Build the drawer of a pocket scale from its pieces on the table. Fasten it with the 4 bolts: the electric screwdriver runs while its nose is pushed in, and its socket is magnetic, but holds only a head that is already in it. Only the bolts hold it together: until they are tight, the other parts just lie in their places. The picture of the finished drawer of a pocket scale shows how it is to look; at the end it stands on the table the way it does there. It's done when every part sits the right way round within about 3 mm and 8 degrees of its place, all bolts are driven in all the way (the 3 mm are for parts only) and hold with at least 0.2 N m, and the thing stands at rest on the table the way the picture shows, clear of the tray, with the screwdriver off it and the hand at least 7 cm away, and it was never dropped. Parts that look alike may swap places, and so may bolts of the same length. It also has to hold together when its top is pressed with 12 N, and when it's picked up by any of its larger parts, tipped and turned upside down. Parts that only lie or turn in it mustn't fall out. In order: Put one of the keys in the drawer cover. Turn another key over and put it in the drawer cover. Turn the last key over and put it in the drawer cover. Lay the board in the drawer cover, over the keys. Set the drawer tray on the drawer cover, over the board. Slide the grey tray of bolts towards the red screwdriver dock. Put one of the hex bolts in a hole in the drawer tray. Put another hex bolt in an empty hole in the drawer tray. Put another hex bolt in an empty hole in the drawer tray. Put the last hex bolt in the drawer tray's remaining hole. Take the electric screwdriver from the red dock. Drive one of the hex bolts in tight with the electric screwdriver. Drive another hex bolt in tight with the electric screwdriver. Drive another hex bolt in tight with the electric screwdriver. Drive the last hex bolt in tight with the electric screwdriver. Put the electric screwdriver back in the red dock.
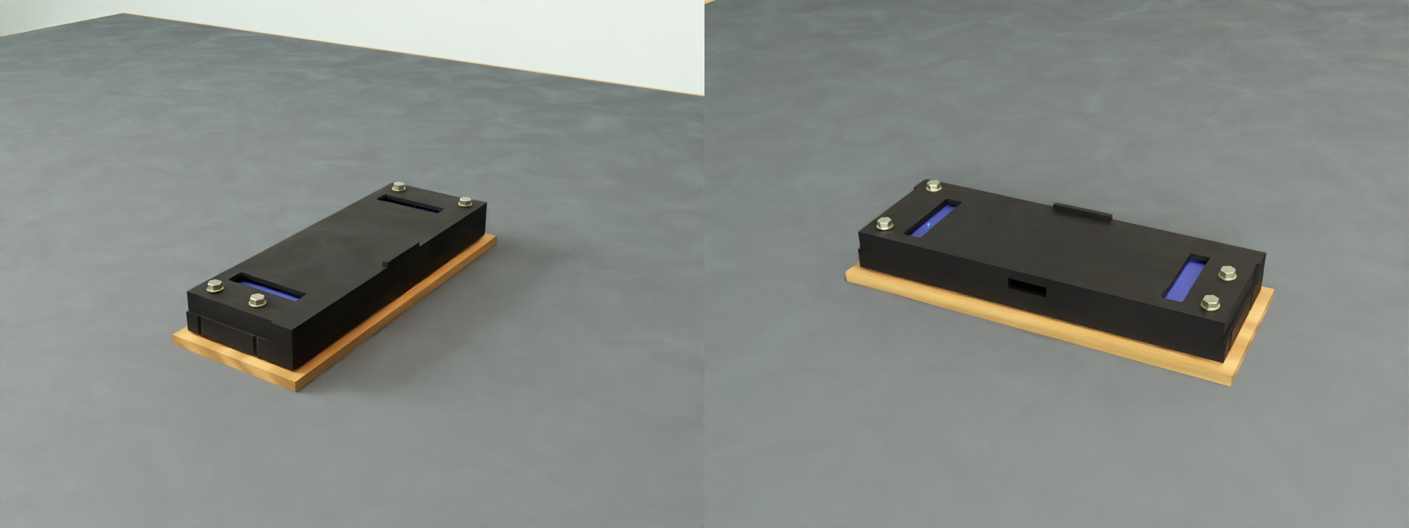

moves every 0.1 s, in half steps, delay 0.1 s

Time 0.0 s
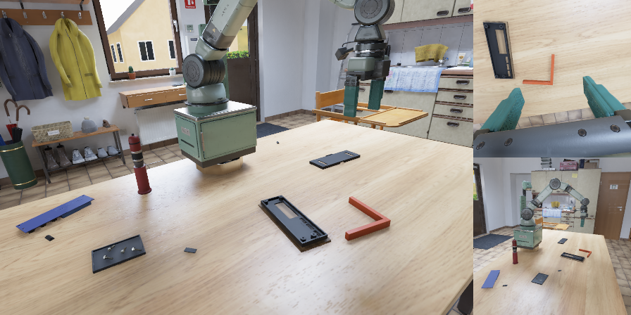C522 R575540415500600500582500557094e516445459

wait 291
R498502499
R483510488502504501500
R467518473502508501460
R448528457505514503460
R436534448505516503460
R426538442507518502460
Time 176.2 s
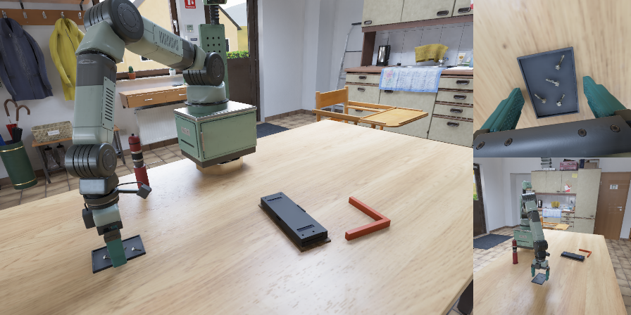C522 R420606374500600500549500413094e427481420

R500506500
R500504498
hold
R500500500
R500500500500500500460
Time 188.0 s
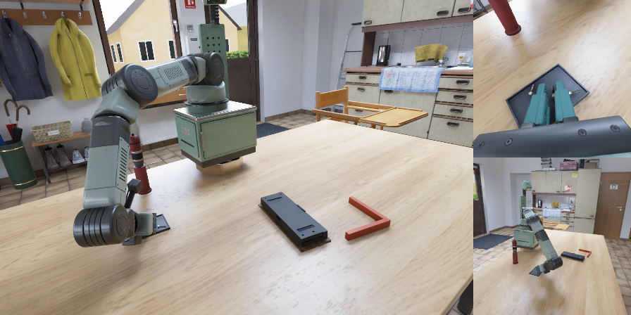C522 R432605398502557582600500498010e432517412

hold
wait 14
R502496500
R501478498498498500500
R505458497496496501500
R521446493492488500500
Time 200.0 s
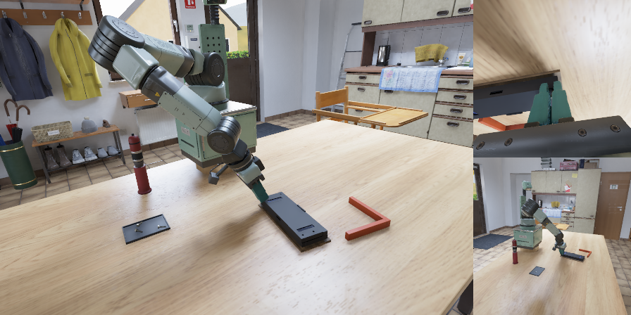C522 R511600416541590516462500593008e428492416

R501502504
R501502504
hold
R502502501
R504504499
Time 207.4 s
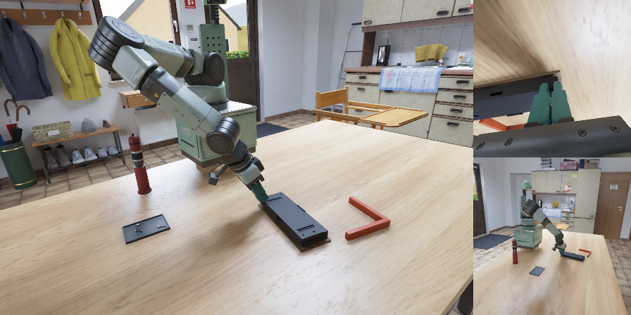C522 R511600416541590517463499593008e427492416

R495504505
hold
R496502507
hold
R499504504
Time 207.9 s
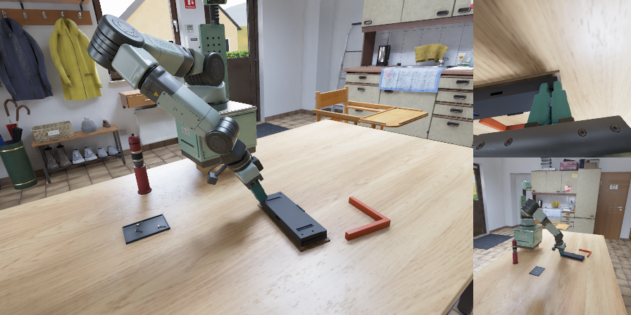C522 R510600417541590516463500593008e427492416

R502504501500502500500
R502502500
hold
hold
R502502500500502500500
hold
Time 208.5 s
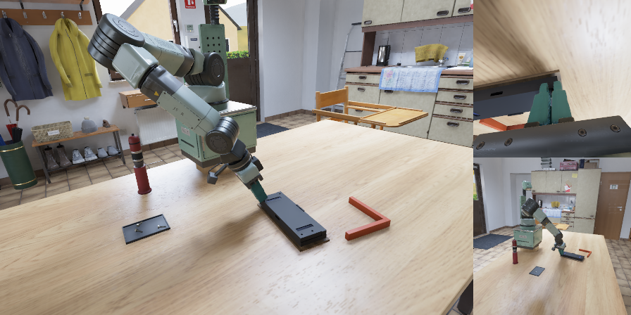C522 R510600417541590516464500593008e428491416

R502502501
R505502503
hold
R507502504
hold
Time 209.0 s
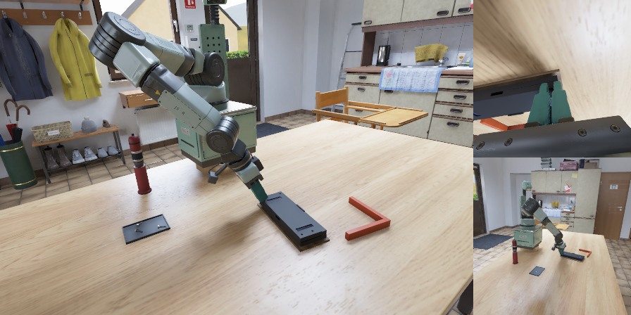C522 R511600417541590516465500594008e429490416

R506502501
hold
R506502499500500500500
R505502497
R505500495
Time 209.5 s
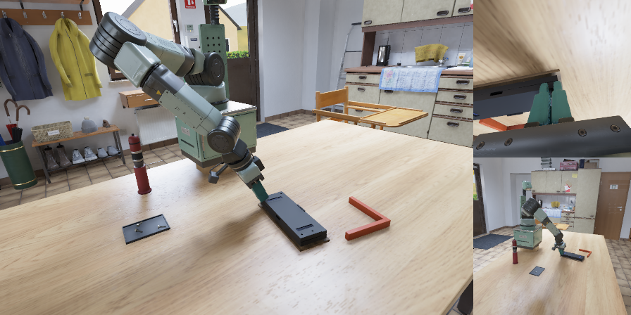C522 R511600417541590516465499594008e429491416

R501498494
R499496496
R500494498500498500500
hold
R500500500
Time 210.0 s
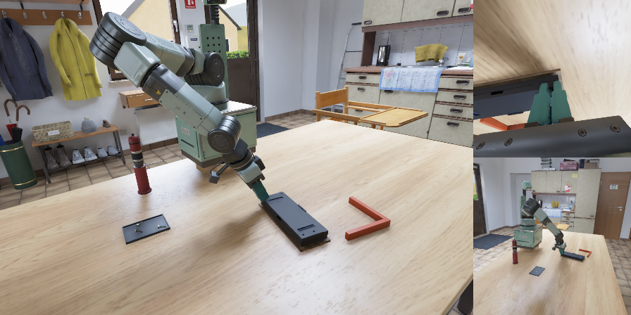C522 R511599416541590516464499593008e429491416

R498504500
hold
R500502500
R500502500
hold
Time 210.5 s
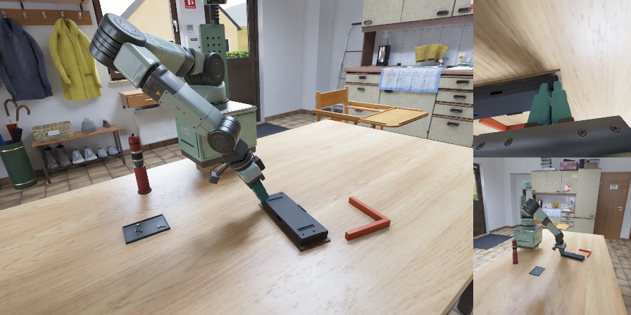C522 R511600416541590517464499593008e429491416

R500502500
R500502500
R500504500
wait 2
R500502500
R500502498
R499502496
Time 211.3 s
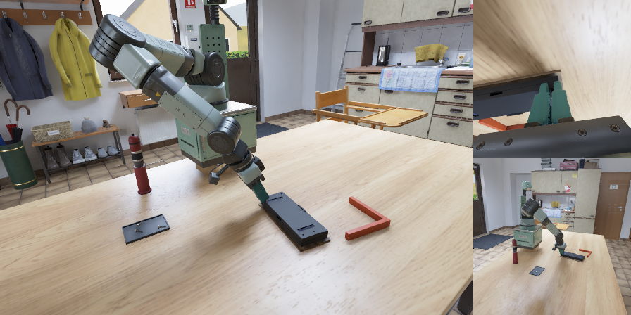C522 R511600416541590517464499593008e428492416

R497502497
R495502497498500500500
R495502495
hold
R496502499
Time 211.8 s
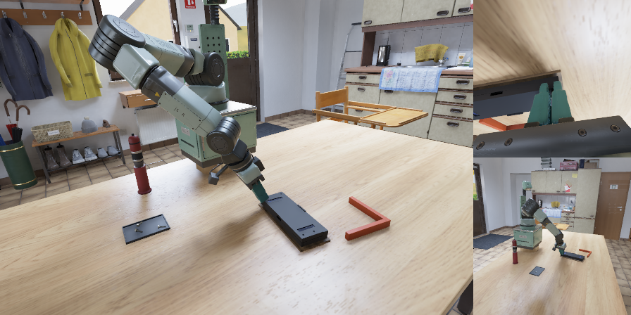C522 R511600416541590517463500593008e428492416

R496502501
hold
R500502500500504502500
R499502502
R498502500500500500500
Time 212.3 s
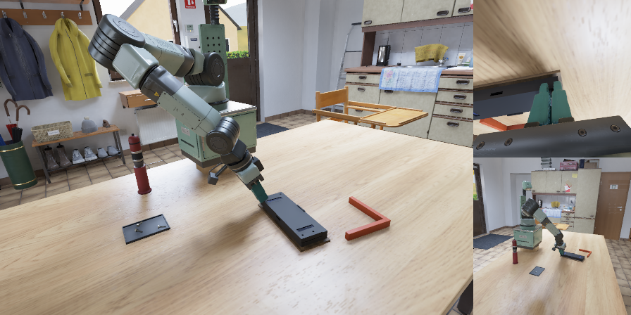C522 R511600416541590516464499593008e428491416

R500502502500494500500
R500502500500492500500
R500502502500498500500
R502502501500506500500
R502502500500508502500
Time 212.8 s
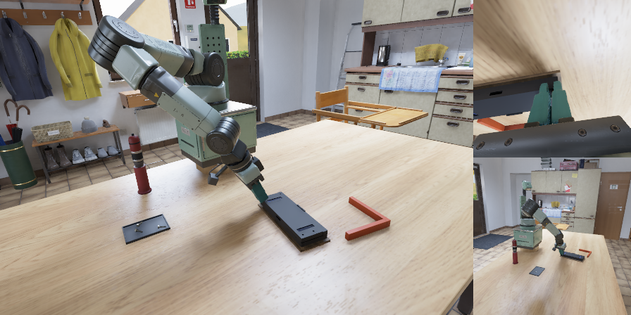C522 R511600416541589517462500593008e427492416

R502502500500502500500
R500502500500496500500
R500502500500492500500
R500502500500496500500
R501502498500504500500
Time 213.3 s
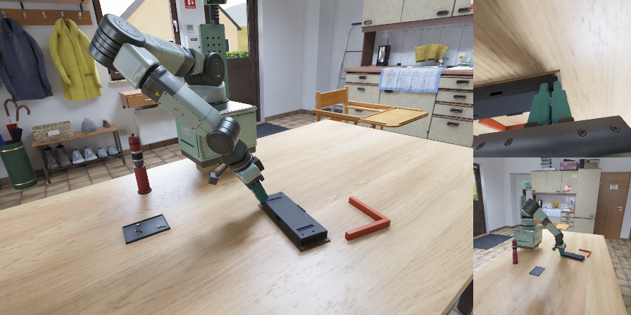C522 R511600416541590517462499593008e428492416

R500502498500508500500
R498502500
R499502502498498500500
R499502502500492502500
R500502500500494502500
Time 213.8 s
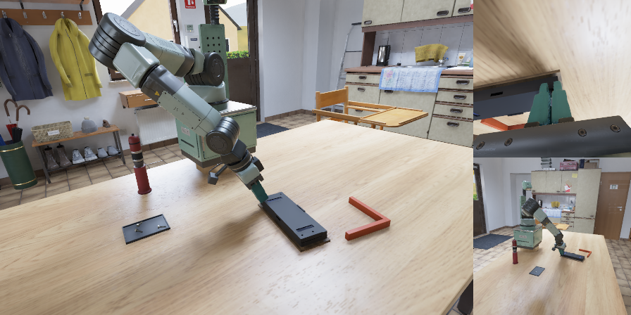C522 R511600416542590516464500593008e428491416

R500502502500502500500
R500502502500508500500
hold
R502502501500498500500
R500502502500494500500
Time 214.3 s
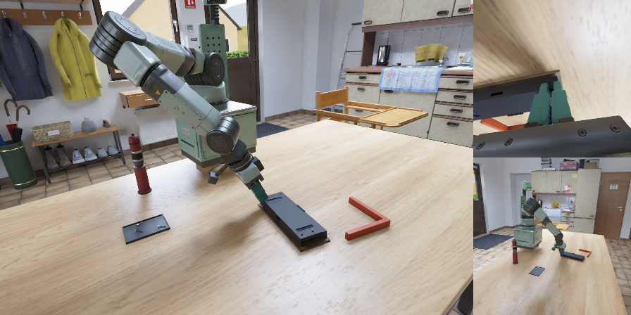C522 R511600416541590516465500594008e429490416

R500502502500494500500
R502502501500500500500
R504502501500504500500
R501502498500506500500
R500502498502502500500
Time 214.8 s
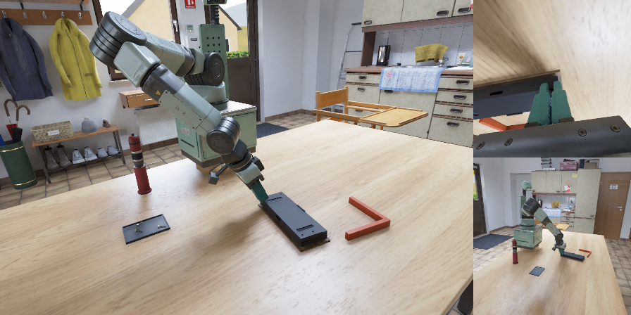C522 R511600416541590516464500593008e429490416

R502502500500496500500
R500502500500492500500
R500502500500496500500
R500502498500504500500
R500500498500508500500
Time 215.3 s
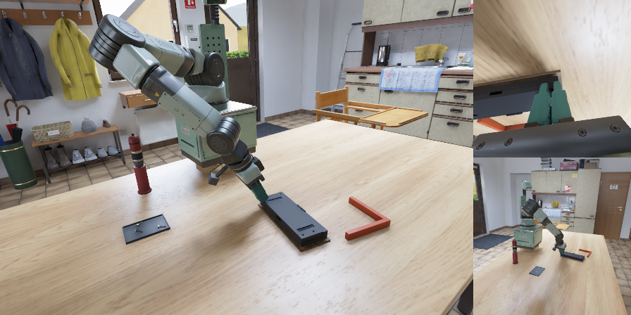C522 R511600416541590517462500592008e428492416

R498502499
hold
hold
hold
hold
Re622402485
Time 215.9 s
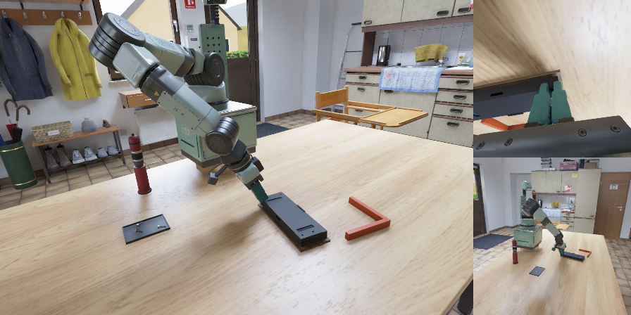C522 R511600416542589516465499594008e428491416

hold
R498502490
hold
hold
hold
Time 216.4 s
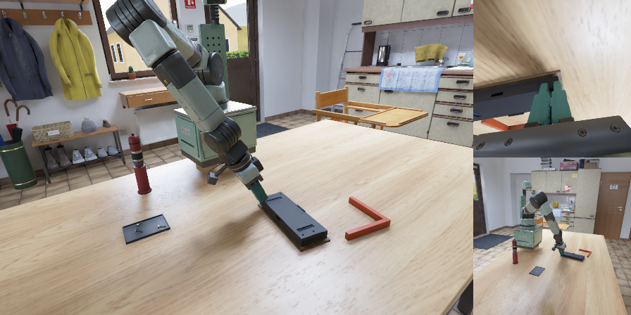C522 R510600416542589516465499594008e443479415

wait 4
R500502500499500502514
R500502500499500502506
hold
hold
hold
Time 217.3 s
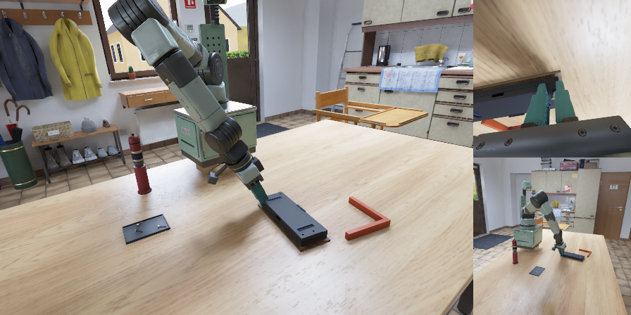C522 R510600416541590516465499594014e444478414

hold
hold
hold
hold
hold
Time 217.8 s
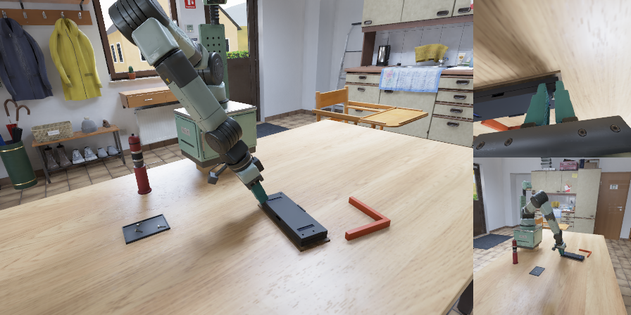C522 R510600416541590516465500594014e445478414

hold
hold
hold
hold
hold
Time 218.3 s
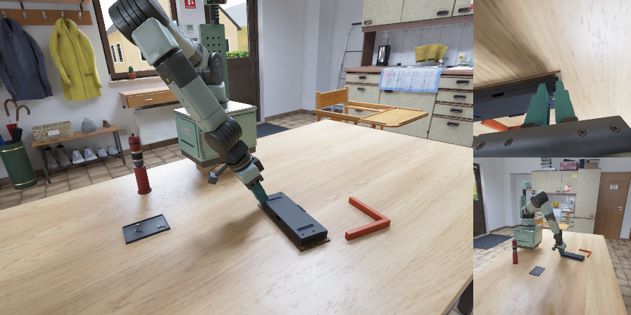C522 R510600416541590516465500594014e445478414

hold
hold
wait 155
R500484498500498500500
R497462497
R489452488498508507500
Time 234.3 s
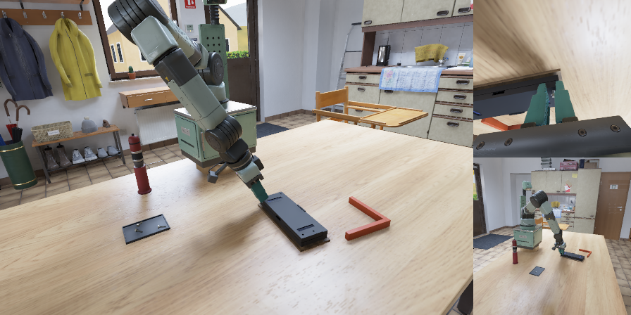C522 R510598416541590516464500593014e444477415

R473456476497522513504
R460472460495534522500
R447490449496544528500
R441498442498550533500
R436498439500554535500
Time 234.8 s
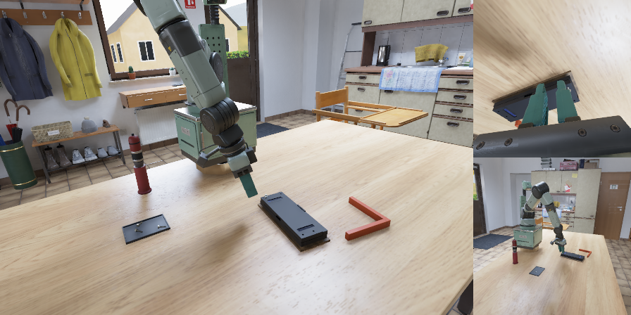C522 R501591407527596504491499600018e452462421

R435498446502554534500
R434498450507554535500
R430500457510552535500
R429500464514552534500
R425502471516554533500e520524483
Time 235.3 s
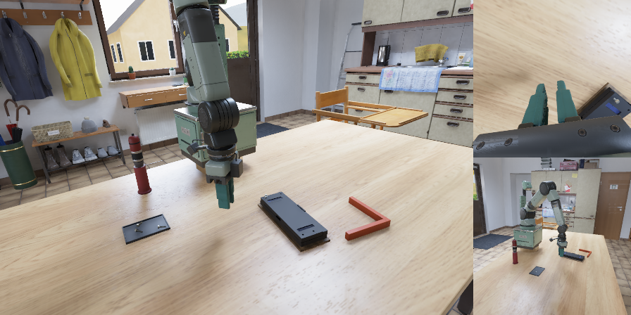C522 R484590393498600503538498592018e470457423

R423500478520554530500
R416500485523554527500
R418502491525552525500
R417502497526552523500
R420502503529552520500
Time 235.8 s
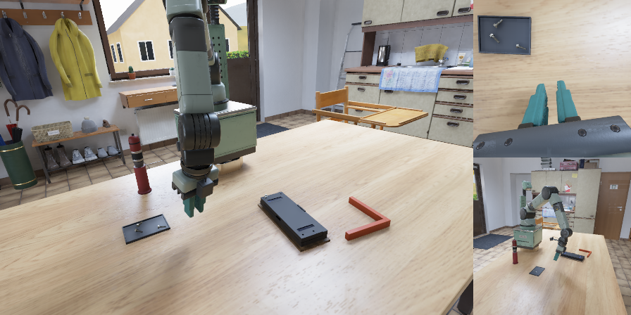C522 R463591388480594528577498563018e470466418

R420502509531554517500
R419502515532554515500
R423500523533552510500
R423500531535552508500
R422502535536554504500
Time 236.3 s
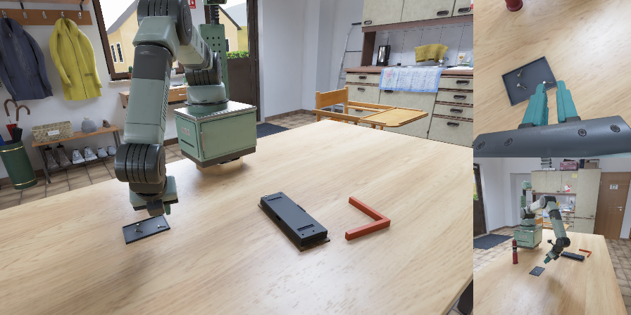C522 R443591391489579561598498519018e460482410

R426502536535552500500
R432508533530548497500
R445518526524538496500
R460530520518526498500
R477538514512516497500
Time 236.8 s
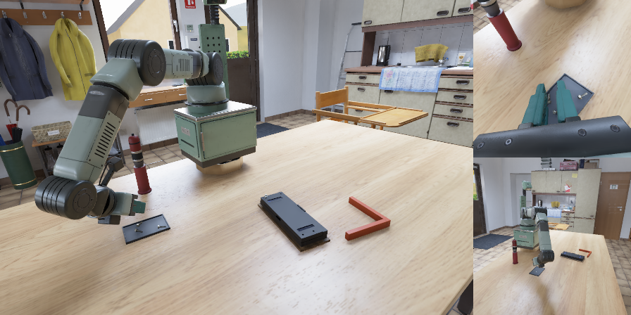C522 R425593399519559578598499478018e441502409

R491534504
R496526501502502500500
R500518498
R500512500
R500508500
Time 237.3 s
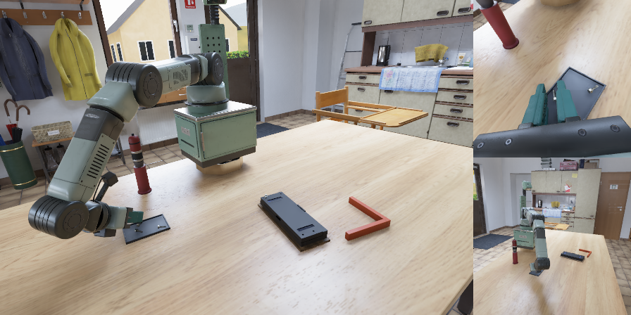C522 R423600400523556579596499473018e436514410

hold
R500502500
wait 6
R500502500500500500496
R500506500
R500508502499500502500
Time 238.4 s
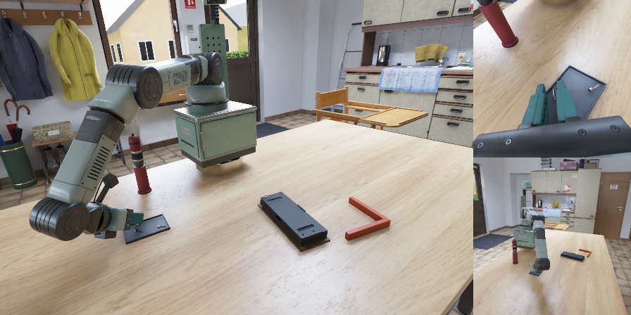C522 R423601400523556579596499473018e436515410

R500510502499498502506
R500508500
R500508500
R500508500
R500508500
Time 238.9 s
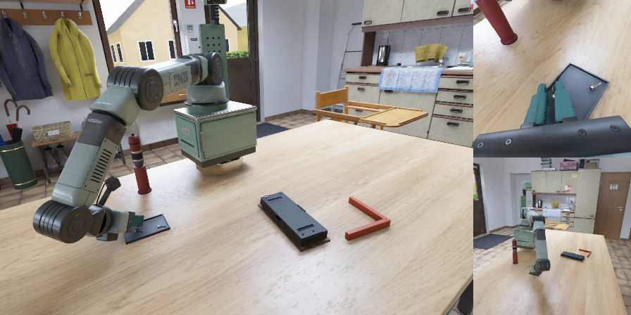C522 R423603400522557579597499474014e437516410

R500508500
R500508500
R500508500
R500500500
hold
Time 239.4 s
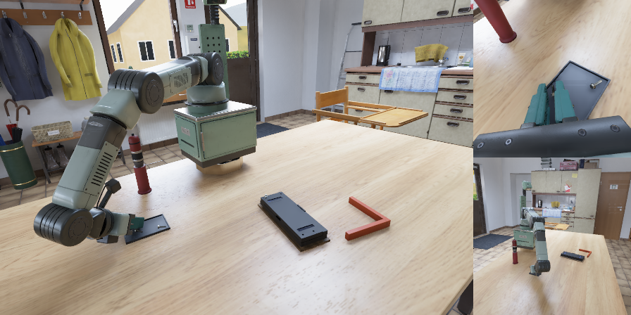C522 R423605400522557579597500474014e437518410

hold
hold
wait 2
R500500500500500500486
hold
hold
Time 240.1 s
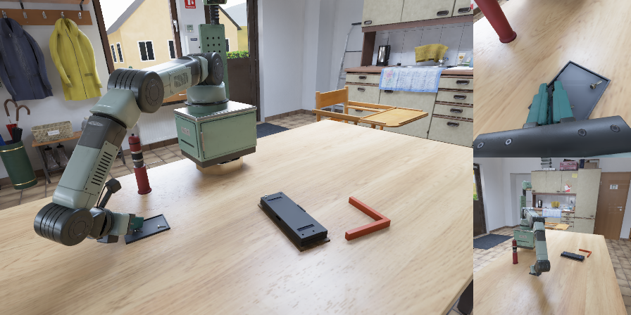C522 R423604400522557579597499474008e437518410

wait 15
R500498500
R502480500
R503458495498498500500
R514446480492488502500
R528446464486478503500
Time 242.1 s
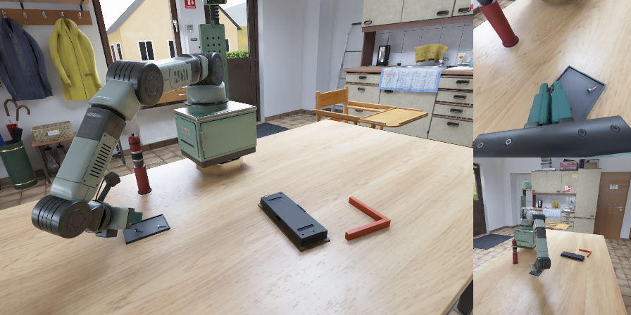C522 R424599399520558579597499475008e437513409

R544462444478464503500
R553480430472456503500
R563490421467450502500
R566492422467448500500
R571494429466446496500
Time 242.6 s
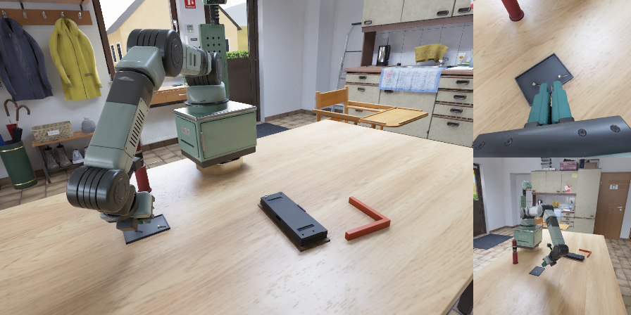C522 R437592384493575566599500511008e453498407

R579494434465444490500
R583492443466446488500
R589492450468446485500
R592492457471446482500
R594494463472446480500
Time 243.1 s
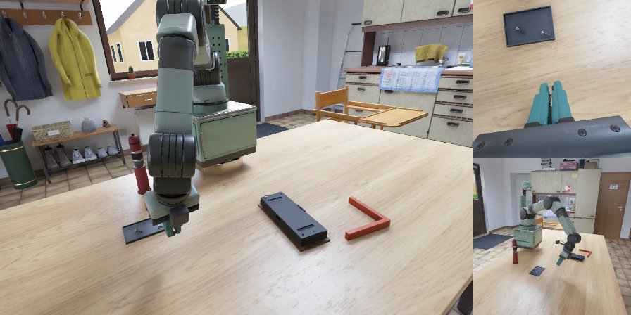C522 R459590369477592533582500557008e469483410

R593494469476446477500
R593494475477448475500
R596494481479448472500
R596494487482448469500
R599496494486446468500
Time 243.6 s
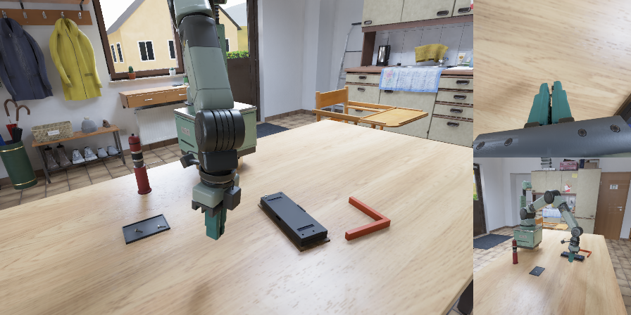C522 R484589363490599505546500589008e474473414

R599496501488448468500
R599496511492446465500
R597496518495446464500
R592496525500448465500
R590498530502448467500
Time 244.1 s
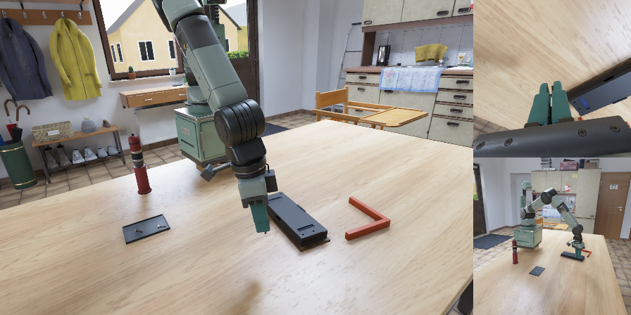C522 R509587365519598500499500600008e466472414

R582502532505452468500
R575508529506458472500
R550520521505472480500
R530532511503482489500
R514532507
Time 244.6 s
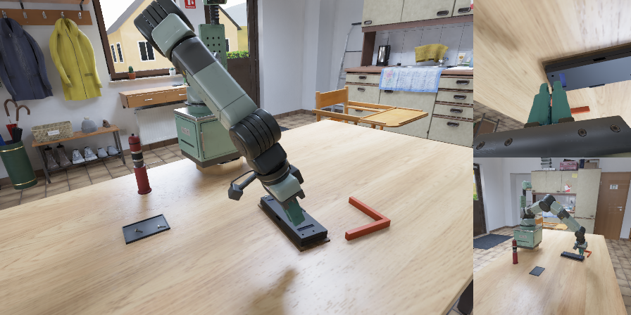C522 R527590372539591514464500593008e459484410

R507524502501498498500
R500516500
R500512500
R500508500
R500506500
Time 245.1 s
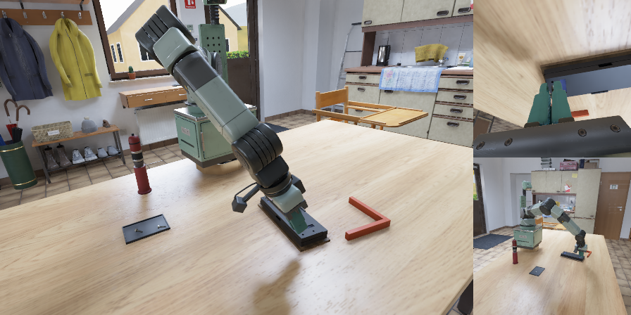C522 R528595373540590516462500593008e459490408

hold
hold
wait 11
R502504501
R502506501
R502506501
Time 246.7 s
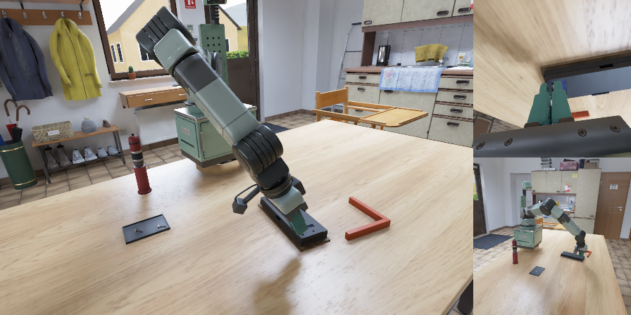C522 R528596373540590516462500593008e459491408

R500504500
hold
hold
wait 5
R500504500
R500508500
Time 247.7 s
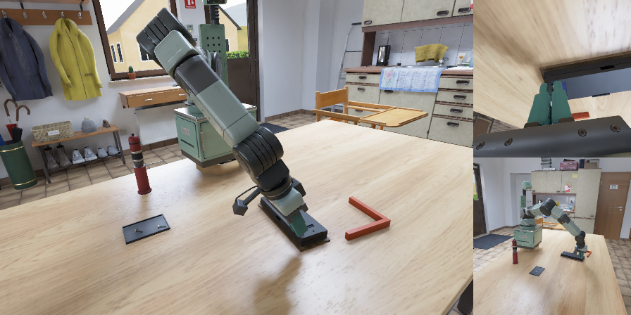C522 R528597373540590516463500593008e460492407

R500510500
R500510500
R500510500
R500508500
R500506500
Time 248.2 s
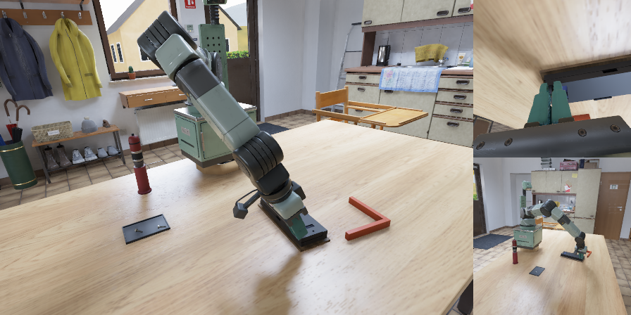C522 R528599373540590516463500593008e460493407

hold
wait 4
R500500500500500500514
R500500500500500500506
hold
hold
